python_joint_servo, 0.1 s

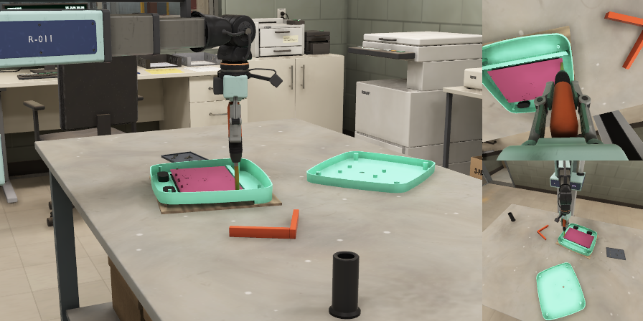R joints -16 89 97 97 0 -89 -144, 672 177 165, -1 0 -100, -34 -94 0, 30. Torso joints 675. Base. Camera 56 -1239 473, 40 89 -23, 91 -41 -1
arm.servo_j([-0.281, 1.550, 0.097, 0.097, -0.008, -1.562, -2.513])
arm.gripper.move(0.030)
torso.move(0.675)
base.move(0.000, 0.000, 0.000)

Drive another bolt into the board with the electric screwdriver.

arm.servo_j([-0.282, 1.542, 0.100, 0.100, -0.014, -1.571, -2.495])
arm.gripper.move(0.020)
